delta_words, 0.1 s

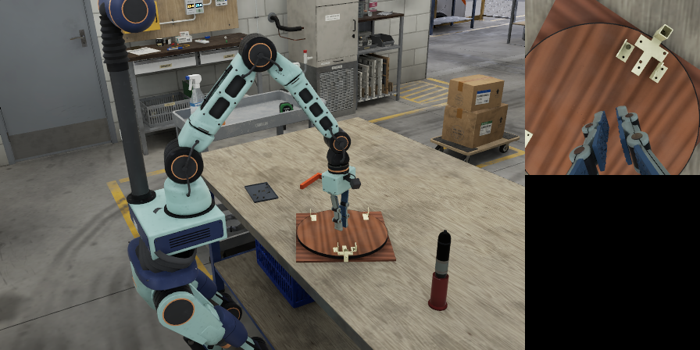R 200 806 1377, 5 100 -1, -72 3 -70, 14. Base. Camera 1635, -3 41 91, 100 6 0

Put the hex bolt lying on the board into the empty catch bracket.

R left 2 away 13 tipnear 1 ccw 20 open 1 B500500500
